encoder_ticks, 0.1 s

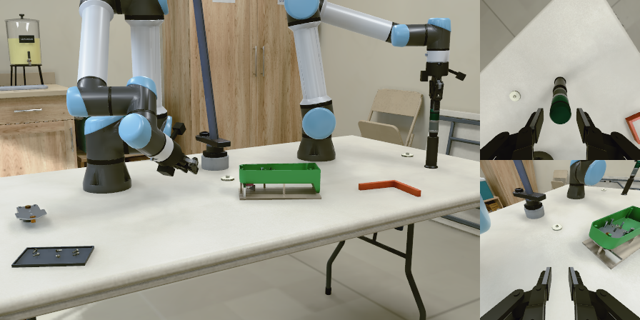R joints -23 3 134 83 61 21, 323 -262 97, -45 72 -52, 85 52 -2, 26. L joints -54 -10 117 108 90 -4, 407 670 229, 1 2 -100, 77 -64 -1, 50. Camera 1699 -909 452, -84 50 -21, 51 86 0
1781,2079,3573,2995,2741,2287,26,1437,1939,3374,3274,3072,2005,50

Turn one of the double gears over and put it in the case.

1953,2036,3571,3071,2800,2360,26,1438,1924,3321,3204,3071,2006,50
